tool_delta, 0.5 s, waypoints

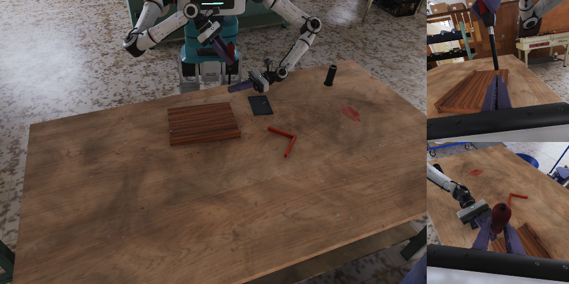R 80 672 1183, 64 71 -30, -42 0 -91, 29. L 85 826 1186, -94 11 -34, -34 0 94, 3. Base. Camera 1693, 0 70 71, 100 0 0

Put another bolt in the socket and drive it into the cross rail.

R493503507500500500472 L500500500500500500503 B500500500
